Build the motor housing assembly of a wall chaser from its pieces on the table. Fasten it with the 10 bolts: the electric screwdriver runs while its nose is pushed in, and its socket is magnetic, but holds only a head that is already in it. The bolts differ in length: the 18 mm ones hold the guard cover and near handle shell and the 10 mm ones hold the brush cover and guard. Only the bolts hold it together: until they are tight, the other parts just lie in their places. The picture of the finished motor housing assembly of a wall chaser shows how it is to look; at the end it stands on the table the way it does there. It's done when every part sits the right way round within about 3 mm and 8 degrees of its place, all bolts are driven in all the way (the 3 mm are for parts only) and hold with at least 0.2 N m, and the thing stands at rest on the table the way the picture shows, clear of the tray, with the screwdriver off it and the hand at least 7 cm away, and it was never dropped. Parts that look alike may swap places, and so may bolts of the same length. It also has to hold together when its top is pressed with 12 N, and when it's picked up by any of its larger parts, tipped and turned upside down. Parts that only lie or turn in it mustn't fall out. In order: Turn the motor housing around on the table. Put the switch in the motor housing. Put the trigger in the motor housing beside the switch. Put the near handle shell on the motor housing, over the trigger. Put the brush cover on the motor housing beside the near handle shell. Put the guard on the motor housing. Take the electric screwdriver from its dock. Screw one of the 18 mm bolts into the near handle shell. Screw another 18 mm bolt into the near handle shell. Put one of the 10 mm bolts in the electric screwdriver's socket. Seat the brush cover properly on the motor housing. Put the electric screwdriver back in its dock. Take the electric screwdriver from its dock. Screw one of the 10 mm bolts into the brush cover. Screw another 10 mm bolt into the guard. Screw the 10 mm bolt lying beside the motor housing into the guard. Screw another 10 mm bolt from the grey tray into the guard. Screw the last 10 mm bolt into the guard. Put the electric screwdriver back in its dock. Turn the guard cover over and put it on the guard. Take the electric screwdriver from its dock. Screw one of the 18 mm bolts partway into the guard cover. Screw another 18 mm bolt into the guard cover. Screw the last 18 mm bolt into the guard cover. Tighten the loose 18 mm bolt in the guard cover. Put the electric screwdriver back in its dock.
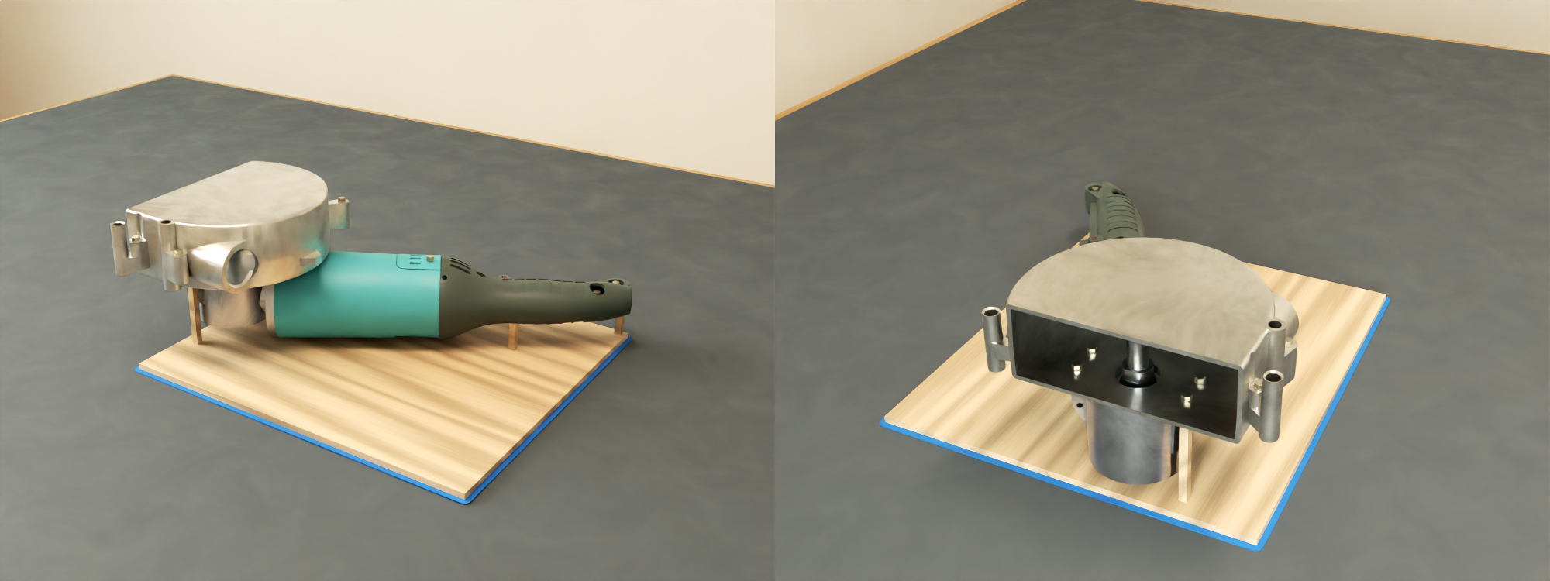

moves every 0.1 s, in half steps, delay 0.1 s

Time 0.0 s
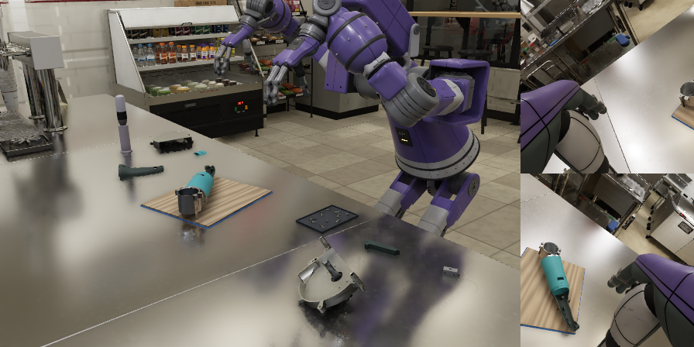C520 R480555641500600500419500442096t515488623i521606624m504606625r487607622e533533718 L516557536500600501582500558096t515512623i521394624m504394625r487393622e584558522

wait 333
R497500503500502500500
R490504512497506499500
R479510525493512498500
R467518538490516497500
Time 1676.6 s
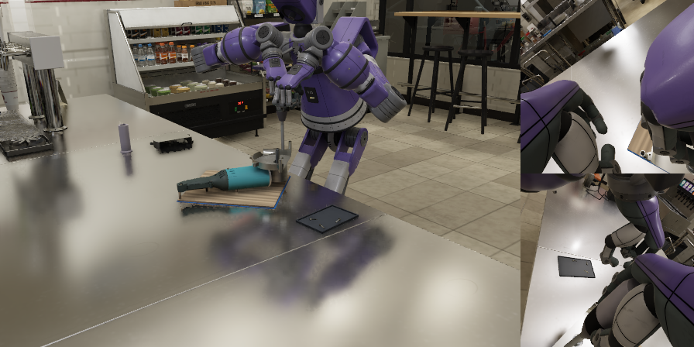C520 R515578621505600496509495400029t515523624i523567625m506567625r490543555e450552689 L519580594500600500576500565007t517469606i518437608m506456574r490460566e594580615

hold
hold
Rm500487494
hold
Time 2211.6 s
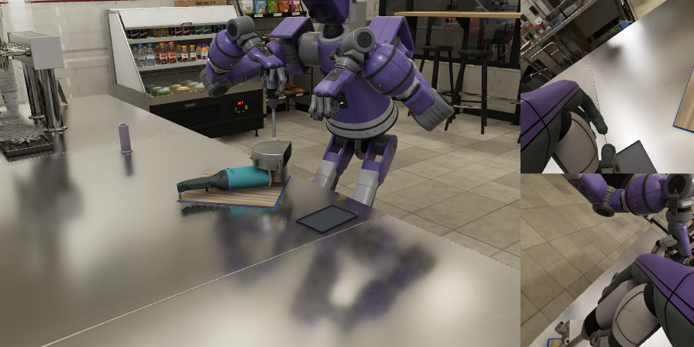C520 R509571634505600500576496435029t515522624i523566625m506566626r490543555e457572694 L542580563500600501576500565007t517469607i518437608m506457574r490460566e618579584

Rt502531490
hold
hold
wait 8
Rt504531490
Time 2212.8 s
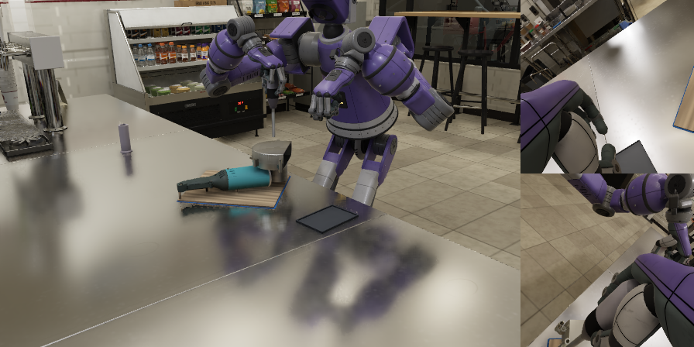C520 R509571634505600500576496435029t514522624i523566625m506567626r490543555e457572694 L542580563500600501576500565007t517469607i518437608m506457574r490460566e618579584

hold
hold
Rt503531490
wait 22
Rt502531490
hold
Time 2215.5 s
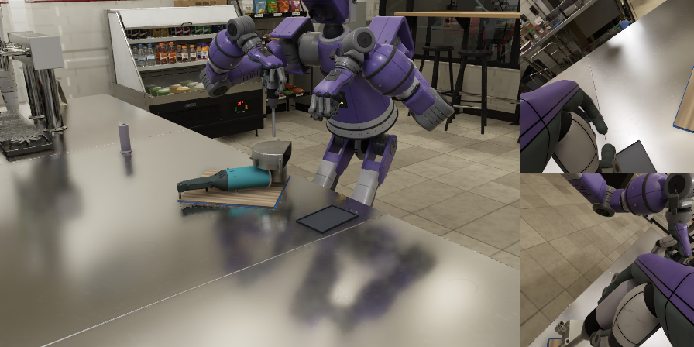C520 R509571634505600500576496435029t515522624i523566625m506566626r490543555e457572694 L542580563500600501576500565007t517469607i518437608m506457574r490460566e618579584

hold
hold
hold
Rt503531490
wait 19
Ri498484494
hold
hold
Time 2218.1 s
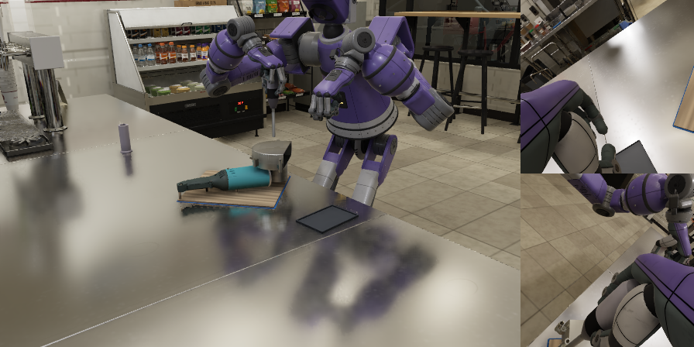C520 R509571634505600500576496435029t515522624i524565625m506566626r490543555e457572694 L542580563500600501576500565007t517469607i518437608m506457574r490460566e618579584

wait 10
Rt504531490
hold
hold
Rt503531490
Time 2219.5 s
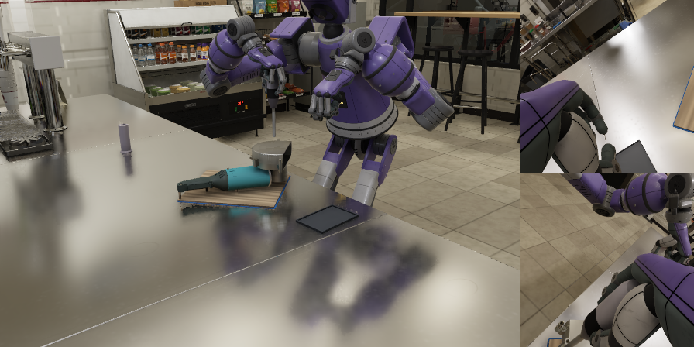C520 R509571634505600500576496435029t516522624i524566625m506566626r490543555e457572694 L542580563500600501576500565007t517469607i518437608m506457574r490460566e618579584

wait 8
Rt502531490
hold
hold
hold
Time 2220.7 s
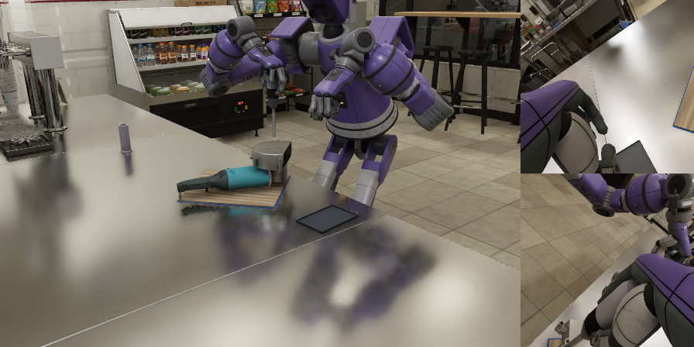C520 R509571634505600500576496435029t515522624i524565625m506566626r490543555e457572694 L542580563500600501576500565007t517469607i518437608m506457574r490460566e618579584

hold
hold
hold
hold
hold
hold
hold
hold
hold
hold
hold
hold
hold
Rt503531490
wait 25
R497494499
R485482495500506500500
R468474488500516500500
R434480477501530502500
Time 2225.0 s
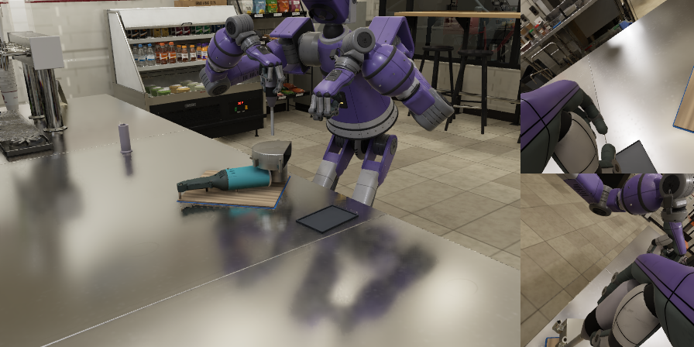C520 R506568633505600499572496431029t515522624i524565625m506566626r490543555e456570694 L542580563500600501576500565007t517469607i518437608m506457574r490460566e618579584

R407490468503540503500
R398496465503546503500
R394496466503548503500
R394492477501546502500
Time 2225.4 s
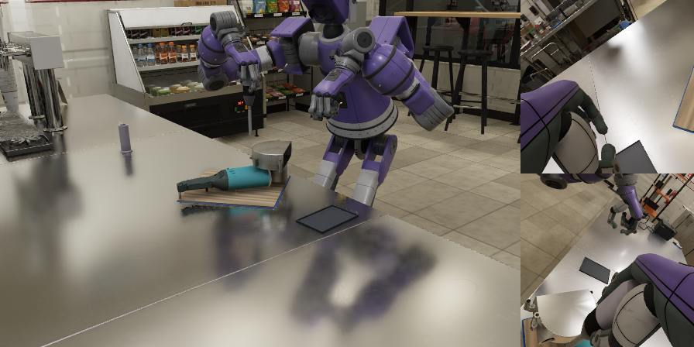C520 R487567626504600500550498414029t515522624i524565625m506566626r490543555e455568698 L542580563500600501576500565007t517469607i518437608m506457574r490460566e618579584

R391490489501546502500
R390494498501546504500
R392496501501546504500
R395494504501546502500
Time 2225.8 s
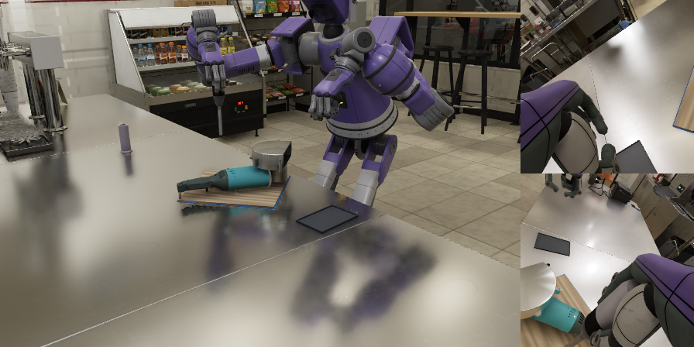C520 R460566624503600501514500401029t515522624i524565625m506566626r490543555e452564705 L542580563500600501576500565007t517469607i518437608m506457574r490460566e618579584

R397492510501544502500
R398490523499544503500m500485493
R399492533499544503500
R397492538501544502500
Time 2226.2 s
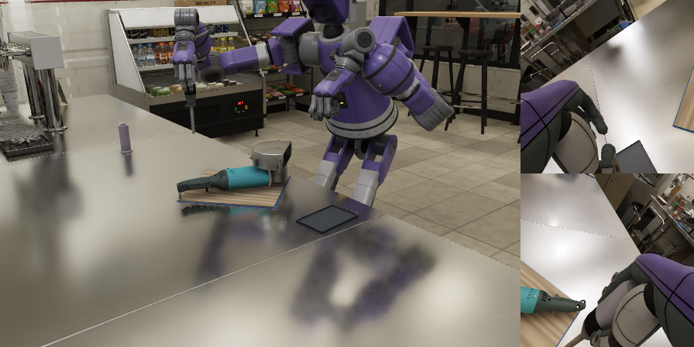C520 R441565627503600500485500401029t515522624i524565625m507566626r490543555e452561708 L542580563500600501576500565007t517469607i518437608m506457574r490460566e618579584

R402494536501542502500m499486494
R408492540501542504500
R409490548499544504500
R409490559499542503500
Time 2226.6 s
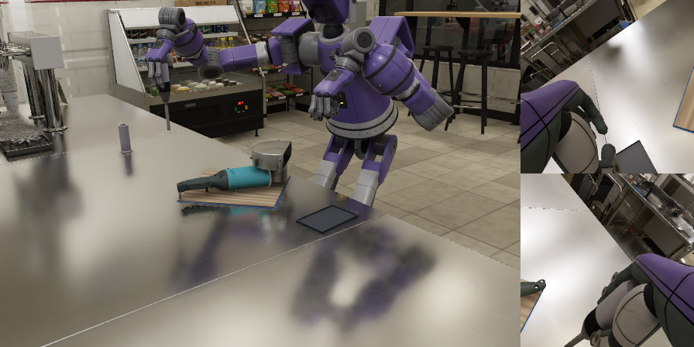C520 R419564636502600500454501411029t515522624i524565625m507566626r490543555e451559713 L542580563500600501576500565007t517469607i518437608m506457574r490460566e618579584

R408494568499540503500
R408496570501542502500e498482530
R414498572501542502500
R425498574499542503500
